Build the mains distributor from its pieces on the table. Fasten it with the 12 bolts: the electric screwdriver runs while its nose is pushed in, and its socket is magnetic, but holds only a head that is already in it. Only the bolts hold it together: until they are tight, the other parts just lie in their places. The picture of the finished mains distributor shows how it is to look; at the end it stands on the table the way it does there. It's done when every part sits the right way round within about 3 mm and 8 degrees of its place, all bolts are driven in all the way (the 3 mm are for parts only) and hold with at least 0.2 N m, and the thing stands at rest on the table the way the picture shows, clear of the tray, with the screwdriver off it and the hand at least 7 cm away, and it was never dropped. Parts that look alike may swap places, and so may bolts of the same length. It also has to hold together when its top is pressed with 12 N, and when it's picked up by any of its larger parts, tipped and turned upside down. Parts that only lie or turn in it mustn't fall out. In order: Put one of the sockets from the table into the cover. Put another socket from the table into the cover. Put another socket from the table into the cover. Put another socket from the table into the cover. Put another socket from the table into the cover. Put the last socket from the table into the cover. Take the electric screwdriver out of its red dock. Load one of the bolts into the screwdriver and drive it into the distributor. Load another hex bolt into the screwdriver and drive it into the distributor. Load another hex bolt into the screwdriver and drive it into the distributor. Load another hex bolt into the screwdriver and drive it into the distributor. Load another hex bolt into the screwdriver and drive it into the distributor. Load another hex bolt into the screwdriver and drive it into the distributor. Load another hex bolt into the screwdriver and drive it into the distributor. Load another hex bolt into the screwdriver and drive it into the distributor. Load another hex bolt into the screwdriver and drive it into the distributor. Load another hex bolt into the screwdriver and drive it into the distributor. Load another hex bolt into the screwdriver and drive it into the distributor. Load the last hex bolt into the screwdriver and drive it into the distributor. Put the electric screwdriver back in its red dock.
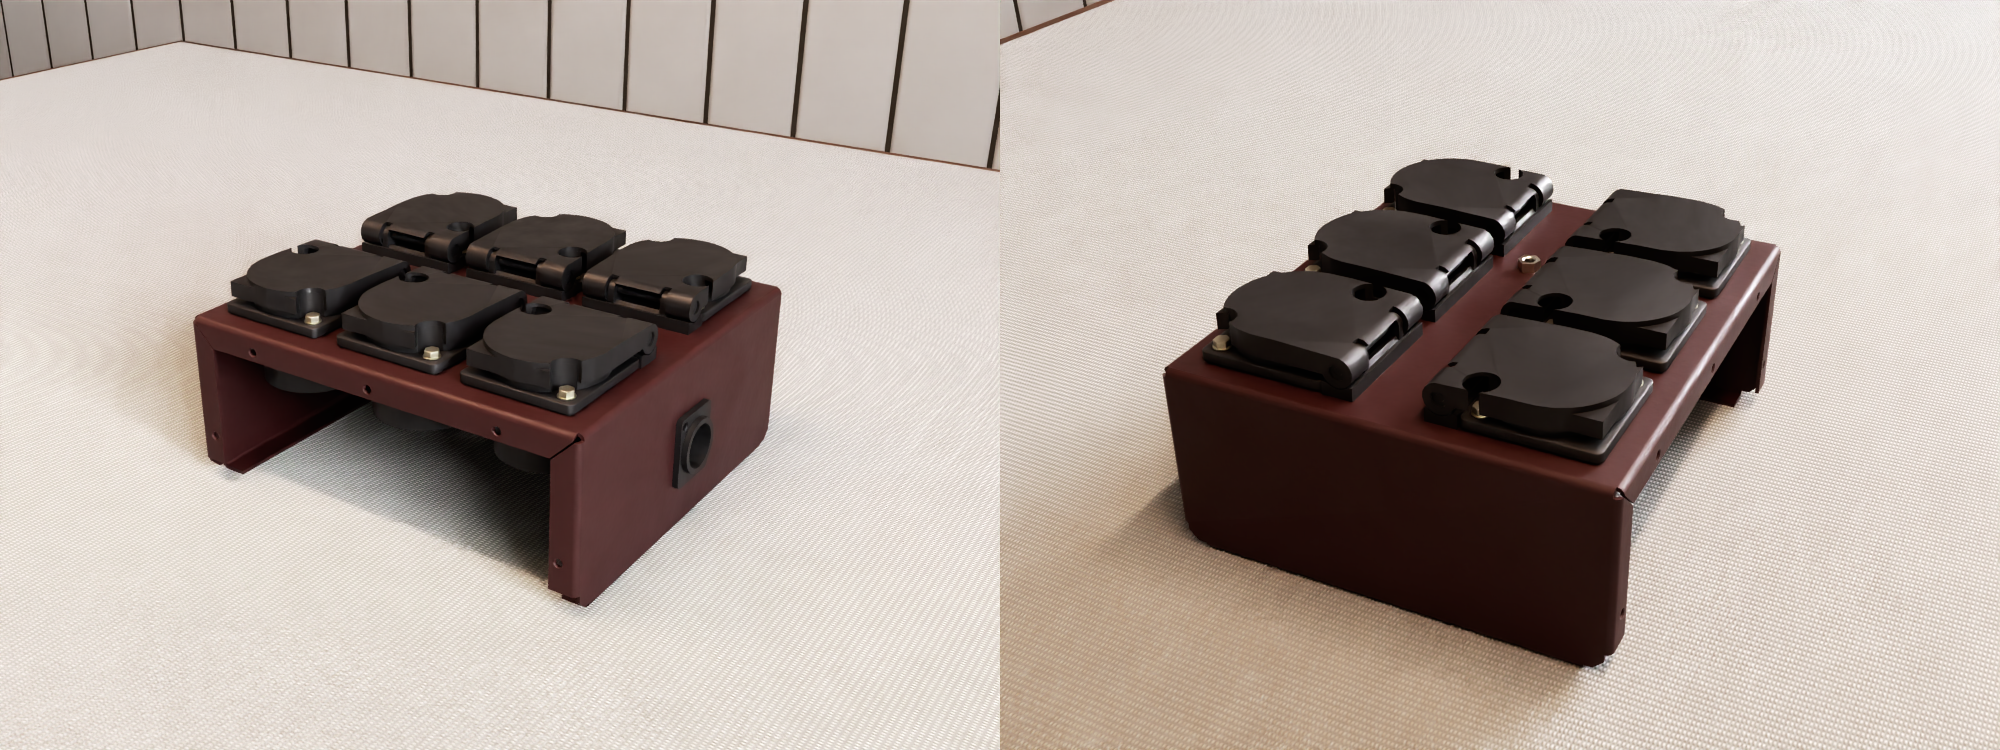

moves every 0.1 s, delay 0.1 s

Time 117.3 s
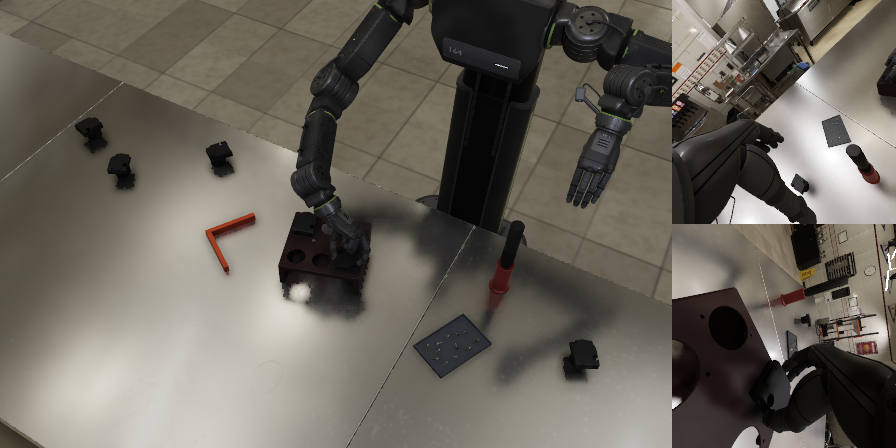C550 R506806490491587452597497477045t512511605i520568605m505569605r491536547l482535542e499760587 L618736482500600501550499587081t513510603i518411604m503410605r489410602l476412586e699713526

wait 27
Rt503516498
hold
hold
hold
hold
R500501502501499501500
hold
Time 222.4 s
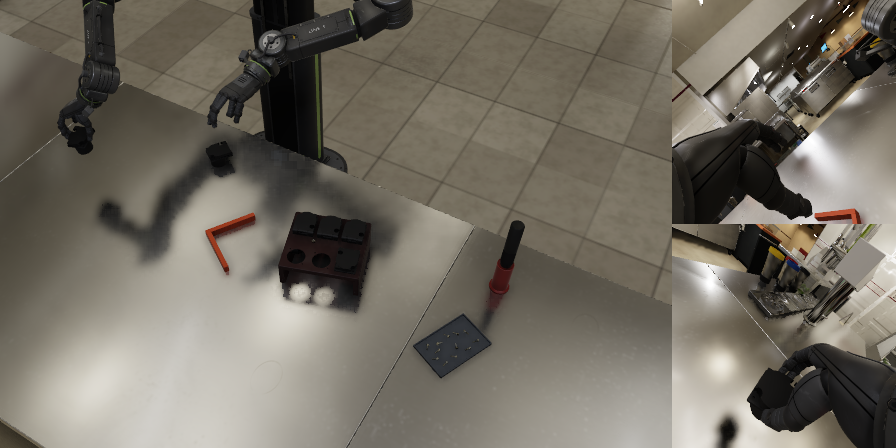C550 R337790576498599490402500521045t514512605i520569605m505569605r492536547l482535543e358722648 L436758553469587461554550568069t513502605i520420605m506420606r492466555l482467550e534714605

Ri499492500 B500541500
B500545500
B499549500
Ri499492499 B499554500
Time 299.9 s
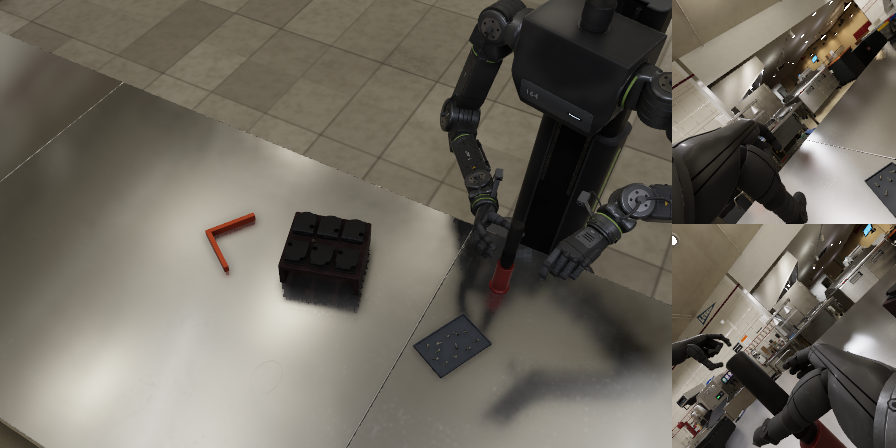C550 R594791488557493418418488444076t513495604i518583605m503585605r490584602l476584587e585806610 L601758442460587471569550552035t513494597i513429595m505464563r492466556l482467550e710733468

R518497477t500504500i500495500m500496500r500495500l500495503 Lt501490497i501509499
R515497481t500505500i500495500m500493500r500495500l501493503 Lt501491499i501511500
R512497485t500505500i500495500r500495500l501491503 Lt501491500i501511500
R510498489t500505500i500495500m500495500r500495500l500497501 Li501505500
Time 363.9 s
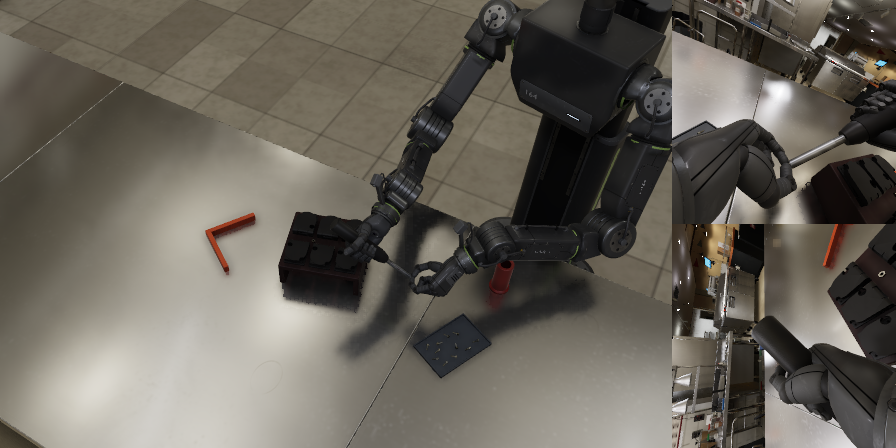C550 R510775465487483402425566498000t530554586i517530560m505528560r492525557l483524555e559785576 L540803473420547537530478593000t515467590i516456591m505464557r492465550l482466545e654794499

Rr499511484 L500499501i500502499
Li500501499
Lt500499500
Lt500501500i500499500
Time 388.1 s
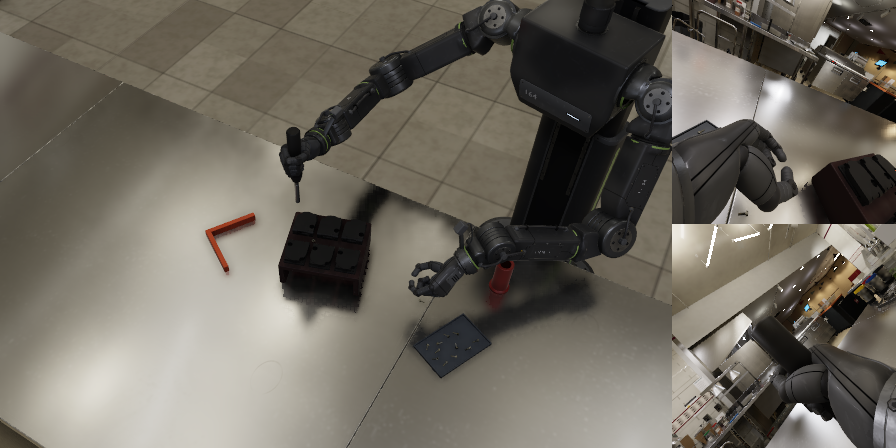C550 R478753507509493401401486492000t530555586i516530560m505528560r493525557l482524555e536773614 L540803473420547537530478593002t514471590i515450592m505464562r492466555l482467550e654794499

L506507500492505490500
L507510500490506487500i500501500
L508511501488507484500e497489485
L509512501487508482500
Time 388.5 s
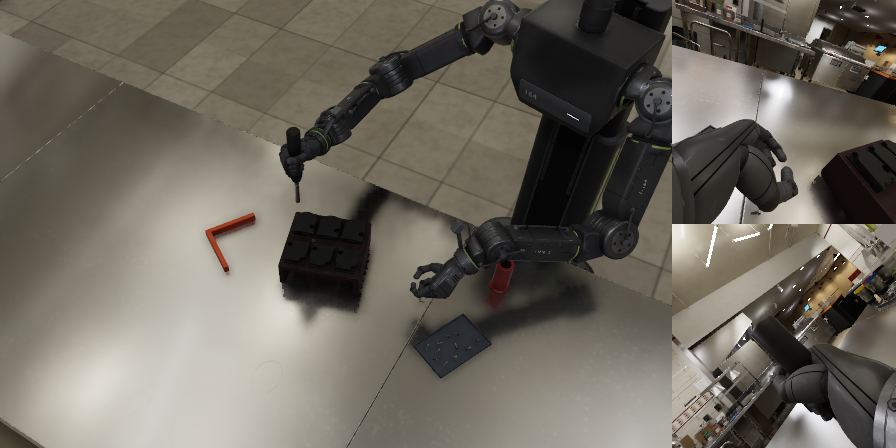C550 R478753507509493401401486493000t530555586i516530560m505528560r493525557l482524555e536773614 L542807473428559536533483593001t514471590i515450592m505464562r492466555l482467550e654793496

L509512501486508482500
L510512501486509482500
L510512501486509481500
L509512501486509481500
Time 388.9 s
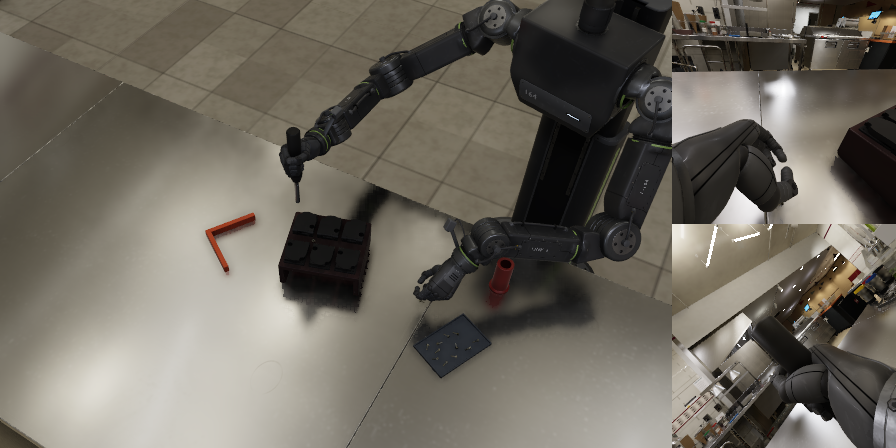C550 R478753507509493401401487493000t530555586i516530560m505528560r493525557l482524555e536773614 L545812473445578531539490592001t514471590i515451592m505464562r492466555l482467550e653790492

Ri502507485 L508513502486508481500
L508513502486508482500
L508513502486508482500
L508514502486508482500
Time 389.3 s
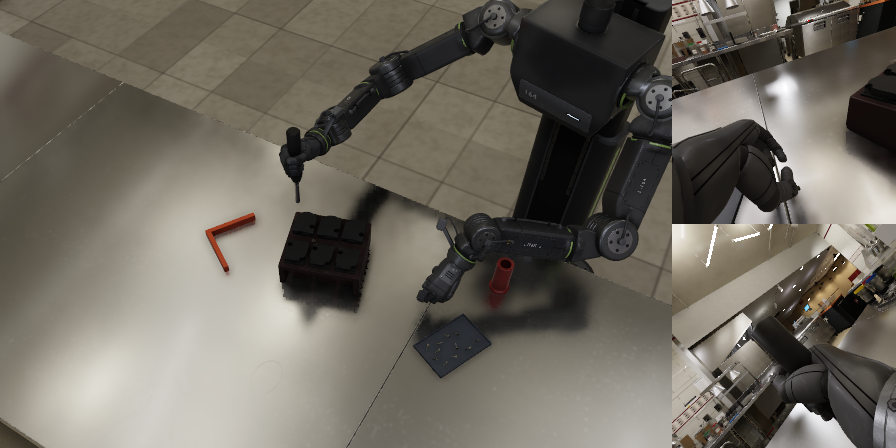C550 R478753507508493401401487493000t530555586i517530560m505528560r493525557l482524555e536773614 L548817473466592522546496589001t514471590i515451592m505464562r492466555l482467550e650787490

L508515501487508483500
Rl498510483 L507516501488507485500
L505518501492505489500
L503517502
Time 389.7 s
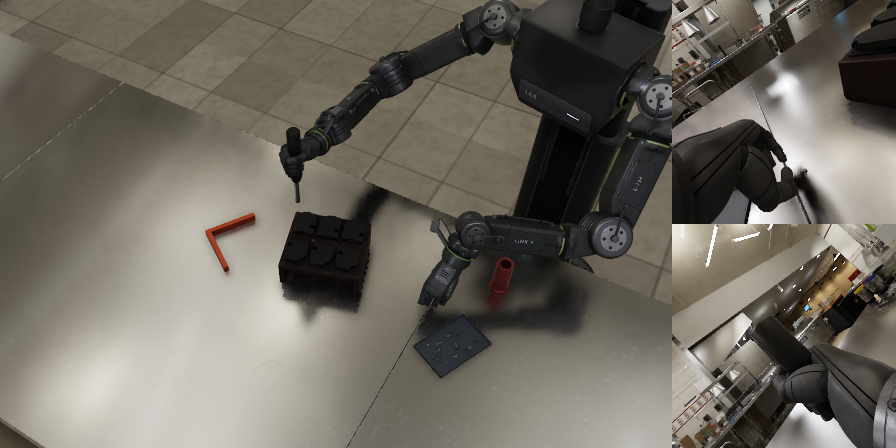C550 R478753507508493401401487493000t530555586i517530560m505528560r493525557l482524555e536773614 L551823473486599509554500584001t514471590i515451592m505464562r492466555l482467550e647784489

L503512501
Rl499511483
L502501500
hold
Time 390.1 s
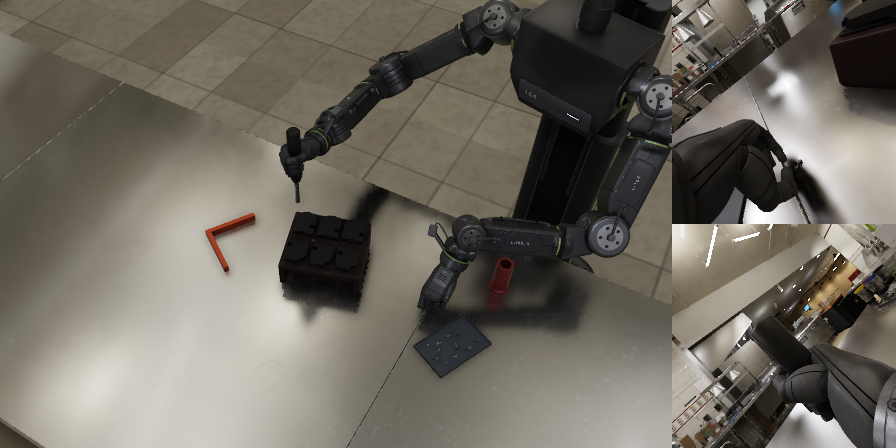C550 R478753507509493401401486493000t530555586i517530560m505528560r493525557l482524555e536773614 L552827474490599507555499584001t514471590i515451592m505464562r492466555l482467550e646785490

hold
hold
hold
Rr498511485
hold
hold
hold
hold
hold
hold
Rl499511483
Ri501507485
hold
Rr499512485
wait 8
L501500501499498500500
L500501501499497500500e495498501
Rm500509488 L499501502500495500500
L498501502500494500500
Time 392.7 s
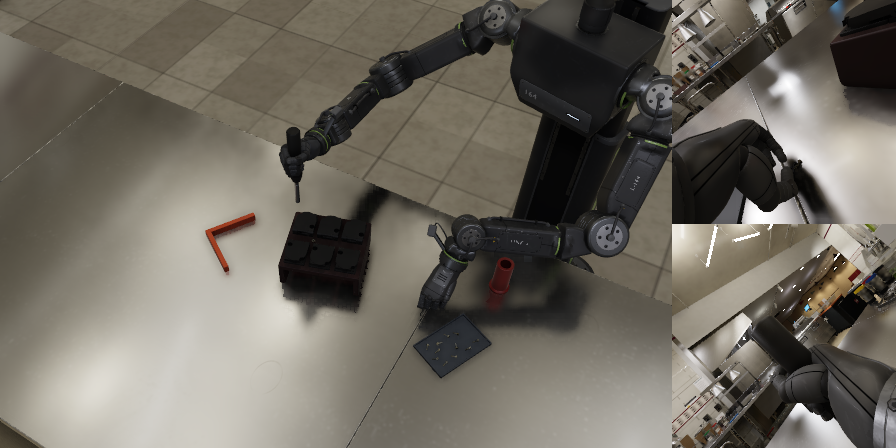C550 R478753507509493401401486492000t530555586i516530560m505528560r493525557l482524555e536773614 L552827474490599507553500585001t514471590i515451592m505464562r492466555l482467550e646785491

L498501502500494500500
L499501502500494500500
L499501502500494501500
L499503502500494501500
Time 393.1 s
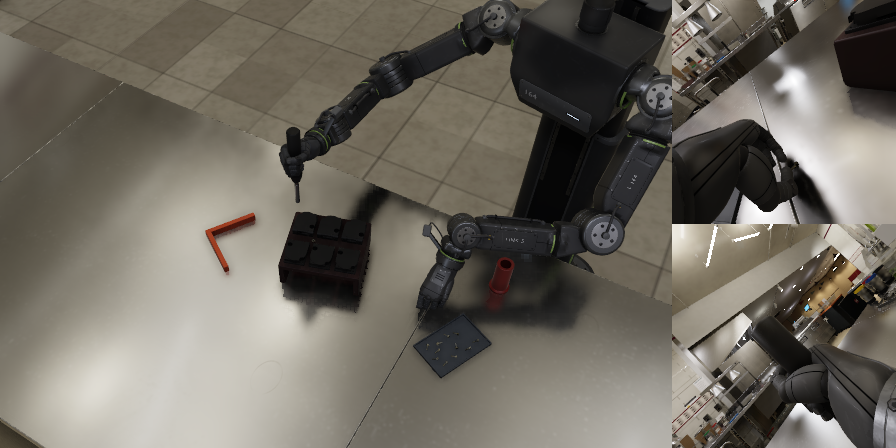C550 R478753507508493401401487493000t530555586i516530560m505528560r493525557l482524555e536773614 L550828474490599506548500588001t514471590i515451592m505464562r492466555l482467550e643785492

L500505502
L501507501
L502506501500499500500
L502504500
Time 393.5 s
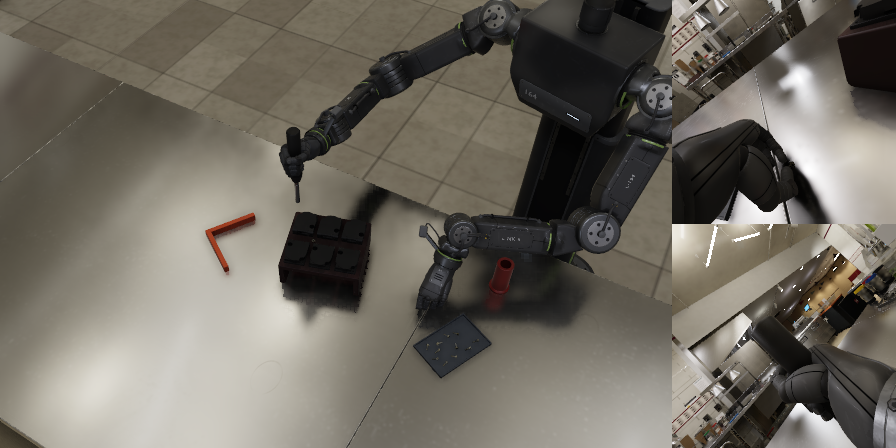C550 R478753507509493401401487493000t530555586i516530560m505528560r493525557l482524555e536773614 L550829475489599506543500590001t514471590i515451592m505464562r492466555l482467550e642785493

L501502500
L501502500
hold
hold
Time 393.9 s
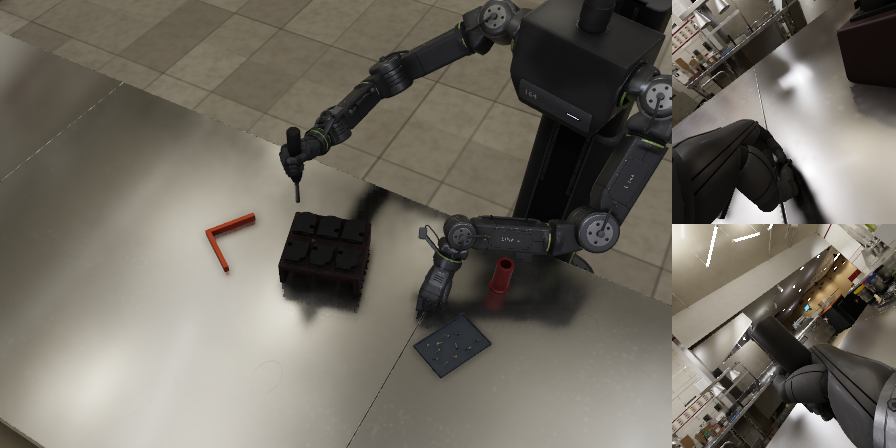C550 R478753507509493401401486493000t530555586i516530560m505528560r493525557l482524555e536773614 L550831475489599505543500591001t514471590i515451592m505464562r492466555l482467550e642786494

hold
hold
Lt501499501
Rr499512485
Li500499501
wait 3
Li500501500
Ri502507486 Lt500496500i500505500
Rm499508487
L502501500t500496500i501505500
Lt500497500i501504500
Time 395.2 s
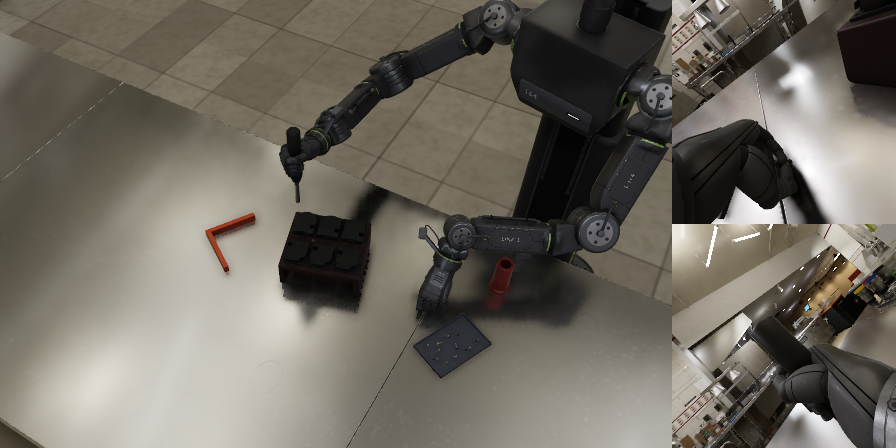C550 R478753507509493401401486493000t530555586i517530560m505528560r493525557l482524555e536773614 L550831475489599505543500591000t515467590i516454591m505464562r492466555l482467550e642786494

Lt500501500i500501500
Lt500499498i500503498m500500499r500500499
Lt500498498m500500498r500500497l500500498
Lt501496498i501504498m500500497
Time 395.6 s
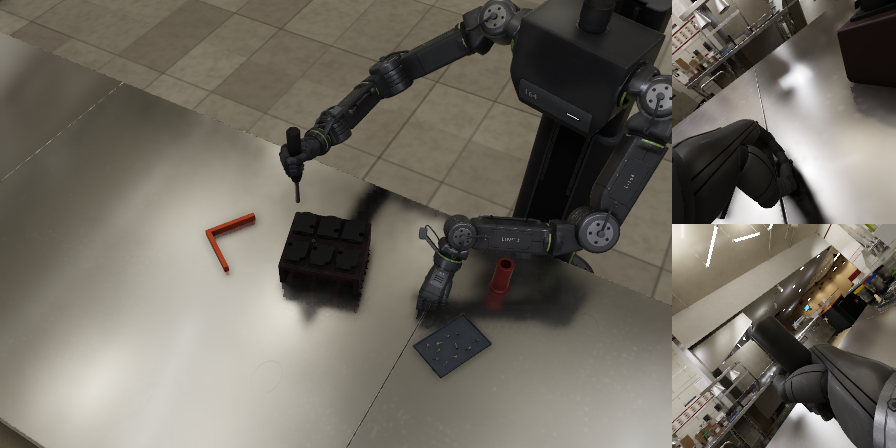C550 R478753507509493401401486493000t530555586i517530560m504528560r493525557l482524555e536773614 L550831475489599505543500590000t515467590i516456591m505464562r492466555l482467550e642786494

Lt500497499m500500497l500500498
Lr500500498l500500498
Rm500509488 Li500503499m500500498
L501500500t500497499m500500498r500499498
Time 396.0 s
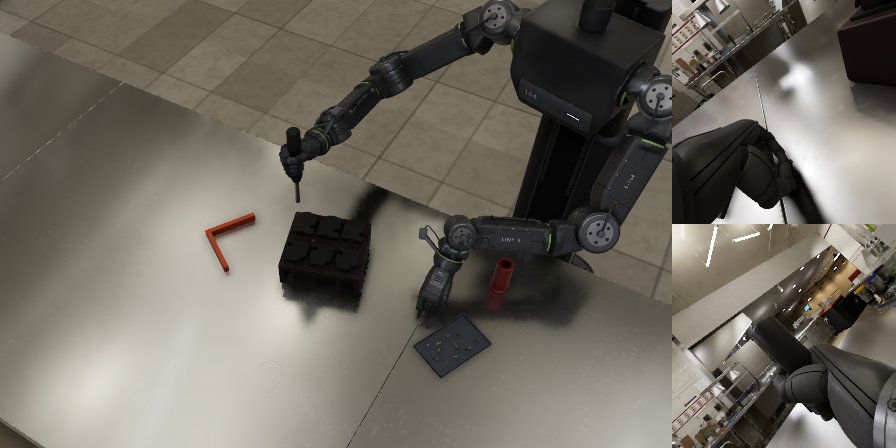C550 R478753507509493401401486492000t530555586i517530560m504528560r493525557l482524555e536773614 L550831475489599505543500591000t515467589i516456591m505464558r492466552l482467547e642786494

L501499500m500500498r500500498l500499498
L501497500m500500498r500499498
L501496500t501498499m500499498
L501494500m500499499
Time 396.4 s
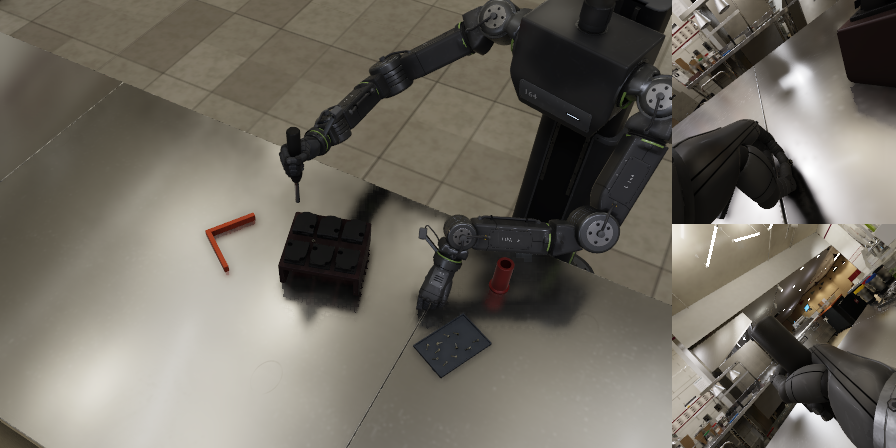C550 R478753507509493401401486493000t530555586i517530560m504528560r493525557l482524555e536773614 L550831475489599505543500590000t515466590i516456591m506464556r492466550l482466545e642786494

L501492500i500502499
Ri501507485 L502493500m500500501
Ll500500501
Lr500500501
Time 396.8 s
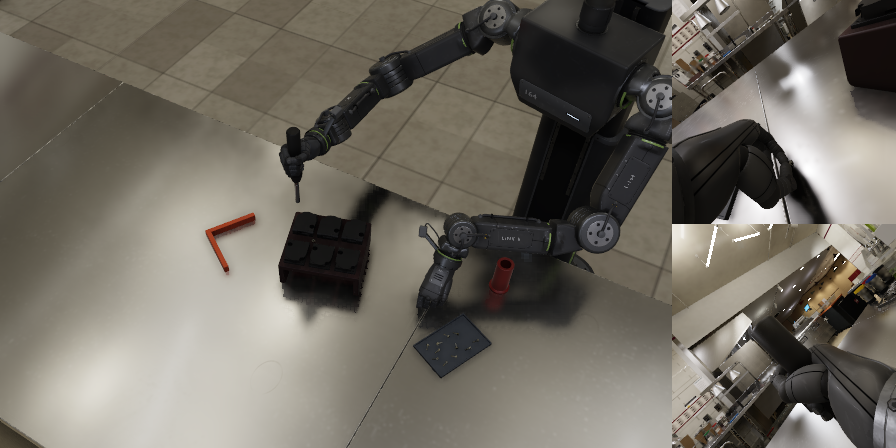C550 R478753507509493401401486492000t530555586i517530560m504528560r493525557l482524555e536773614 L550829475489599505543500590000t515467590i516456591m506463555r492465549l482466544e642785494

Rm500508487 Lm500500501
L501499501t500498500i500501499
hold
hold
